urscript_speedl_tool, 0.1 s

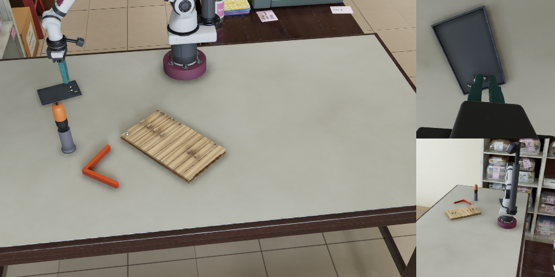R -539 1084 1523, 0 100 0, -4 0 100, 10. Camera 1130, 0 67 74, 100 1 0

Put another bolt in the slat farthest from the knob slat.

speedl(in_tool([-0.007, -0.001, 0.020, 0.00, 0.00, 0.00]), a=5)
rq_move(223)
